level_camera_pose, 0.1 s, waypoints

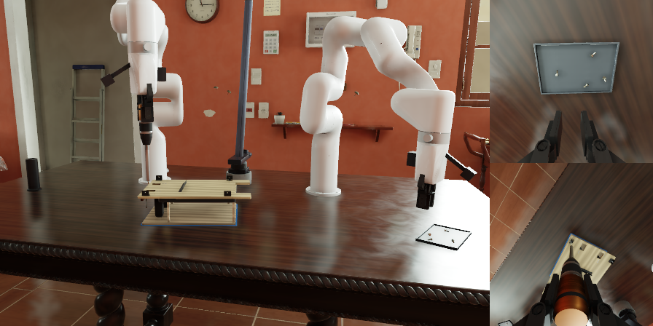R -264 76 1076, 0 100 -1, -45 1 89, 34. L 481 295 1030, -3 100 -1, -66 -3 -75, 26. Camera 386, 0 19 98, 100 -1 0
R434519519500600499455501589034 L620574508497600499434497425026

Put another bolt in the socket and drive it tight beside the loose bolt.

R432523518500600499454501589024 L630575504508599492432499427026
